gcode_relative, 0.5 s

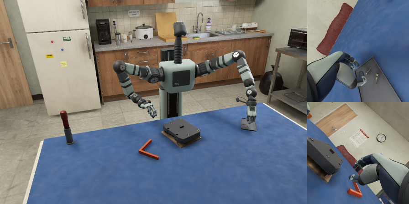R 407 -299 870, 65 24 -72, 67 25 69, 18, tips 13 24 105, 20 55 105, 5 54 106, -8 34 56. L 574 315 800, -1 0 -100, -91 40 0, 9, tips 14 -24 91, 15 -54 92, 5 -37 63, -9 -34 55. Base. Camera 1667 -617 1615, -87 22 -44, 26 97 -3

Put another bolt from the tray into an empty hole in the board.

T2 G91 G1 X-1.0 Y1.7 Z-11.1 A0.0 B0.1 C0.5 S9.3
